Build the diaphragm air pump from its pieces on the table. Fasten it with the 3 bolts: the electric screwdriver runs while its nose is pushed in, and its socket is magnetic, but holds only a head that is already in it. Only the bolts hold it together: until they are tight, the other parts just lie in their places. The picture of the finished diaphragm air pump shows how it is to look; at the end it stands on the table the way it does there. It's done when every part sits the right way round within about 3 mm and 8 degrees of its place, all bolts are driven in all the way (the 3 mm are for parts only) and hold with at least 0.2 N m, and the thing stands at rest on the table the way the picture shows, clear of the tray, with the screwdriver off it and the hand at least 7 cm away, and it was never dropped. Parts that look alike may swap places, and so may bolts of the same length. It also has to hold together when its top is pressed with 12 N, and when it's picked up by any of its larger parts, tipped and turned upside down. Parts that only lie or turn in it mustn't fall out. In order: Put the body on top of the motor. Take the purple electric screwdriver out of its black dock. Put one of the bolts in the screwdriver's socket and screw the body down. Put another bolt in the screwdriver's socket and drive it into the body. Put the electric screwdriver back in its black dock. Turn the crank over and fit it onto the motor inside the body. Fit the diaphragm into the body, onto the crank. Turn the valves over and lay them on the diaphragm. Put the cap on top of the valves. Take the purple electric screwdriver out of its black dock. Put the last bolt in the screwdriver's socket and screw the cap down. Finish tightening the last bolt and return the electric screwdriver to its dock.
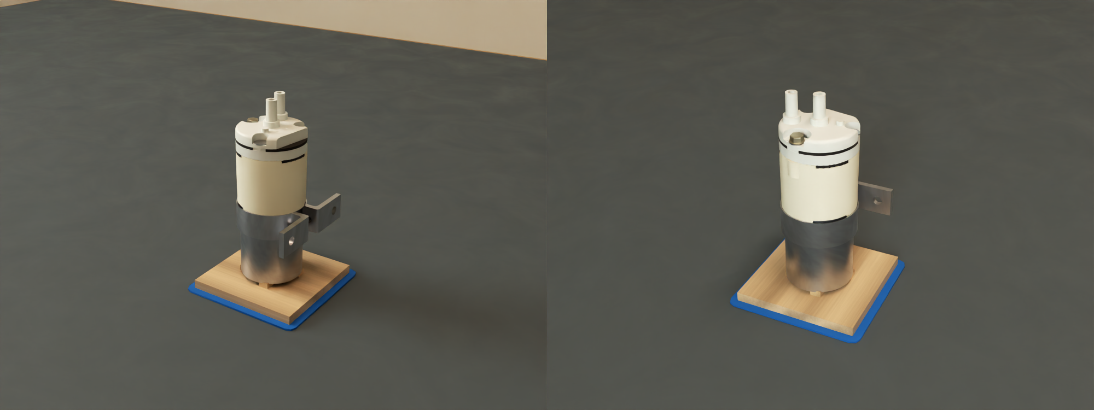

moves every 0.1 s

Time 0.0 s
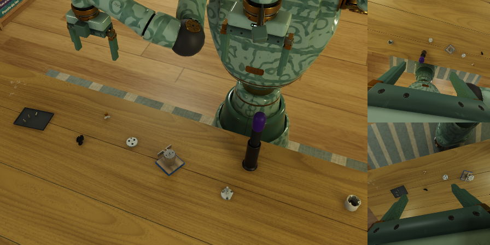C550 R434674462500600500592500461110e497648444 L532635402501600500408501539110e603593410

hold
L500499501
hold
R500499501
hold
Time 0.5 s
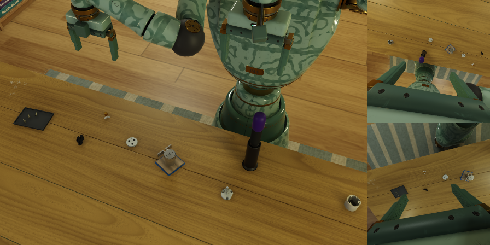C550 R434674462500600500592500461110e497648444 L532635402501600500408501539110e603592410

hold
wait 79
B500494500
B501483501
B501471503
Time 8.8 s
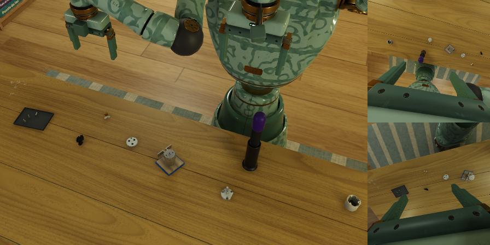C550 R432674463500600500592500461110e494648445 L530635403500600500408500539110e600592411

L496500502 B501461503
B502454503
B502450504
B502450504
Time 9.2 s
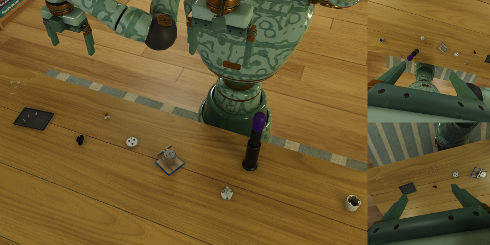C550 R414674468500600500593500462110e478648451 L513635410500600500408500538110e583592418

B502455503
B502463502
B501473502
B500486501
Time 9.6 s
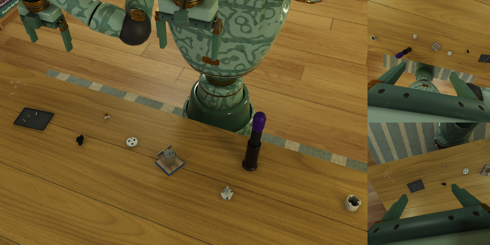C550 R398675473501600500593500463110e463647455 L498635415501600500407501537110e569592424

hold
hold
hold
hold
